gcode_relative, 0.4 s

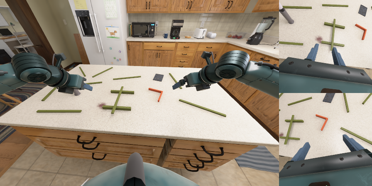R 492 -248 262, 64 11 -76, 17 -99 0, 110. L 491 249 261, 63 -11 -77, -17 -99 0, 45. Base. Head -2 39. Camera 115 -3 525, 78 -3 -63, -4 -100 0

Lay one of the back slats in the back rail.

M100 (base) 6.4 -61.0 10.6
